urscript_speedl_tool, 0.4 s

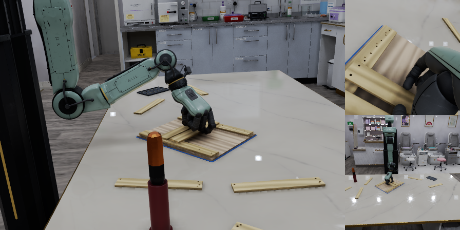R 64 430 1096, -3 99 17, 72 14 -68, 17, tips 22 30 129, 23 80 130, 8 54 76, -14 51 68. Base. Camera 445, -2 32 95, 100 5 0

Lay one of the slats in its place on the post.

speedl(in_tool([0.000, 0.000, 0.000, 0.00, 0.00, 0.00]), a=5)
rq_move(214)
set_thumb([-0.001, -0.019, 0.006])
set_index([-0.002, 0.018, 0.004])
set_middle([0.000, 0.000, 0.000])
set_ring([0.000, 0.000, 0.000])
set_base([0.000, 0.000, 0.000])
